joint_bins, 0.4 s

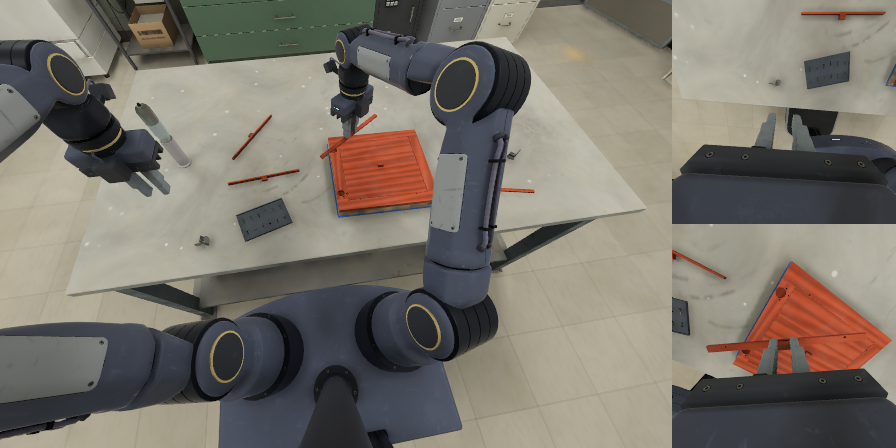R joints -9 48 3 64 -23 74 -17, 592 -139 160, 0 1 -100, 60 -80 -1, 17. L joints -4 1 -3 101 -20 79 5, 373 291 280, 0 0 -100, 0 -100 0, 23. Torso joints 455. Base. Camera 35 -9 689, 45 -7 -89, -16 -99 0

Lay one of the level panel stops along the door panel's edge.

146 155 112 73 142 143 169 0 128 128 128 128 128 128 128 54 128 128 128 128
